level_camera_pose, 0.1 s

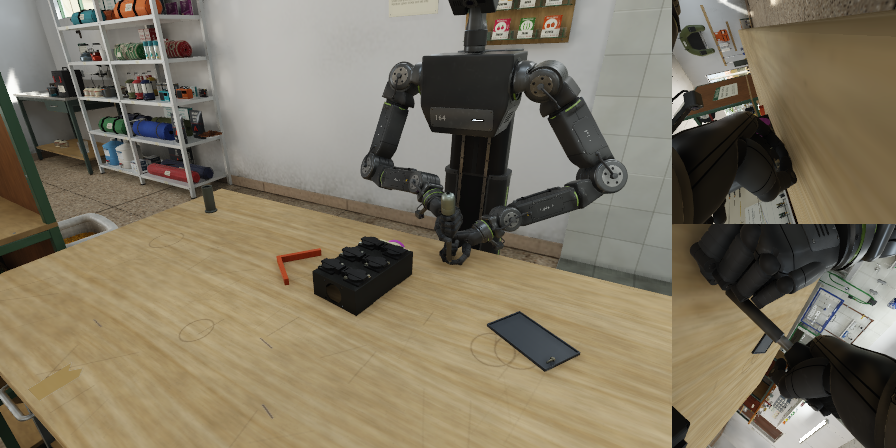R 247 462 888, -42 31 -85, 91 15 -39, 0, tips 30 54 86, 17 30 58, 5 26 62, -7 23 59, -18 23 58. L 285 572 944, -49 53 -69, 82 1 -58, 0, tips 15 -33 90, 16 -45 91, 6 -38 53, -9 -36 47, -18 -35 42. Base. Camera 577, -2 42 91, 100 5 0
R562615472458531415591515461000t500500500i500500500m500500500r500500500l500500500 L571643486451553431582501442000t500500500i500500500m500500500r500500500l500500500 B500500500

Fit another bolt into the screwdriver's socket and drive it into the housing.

R562616472458531415591515461000t499502499i500507488m500513487r498514486l499511479 Lt501495497i501506497
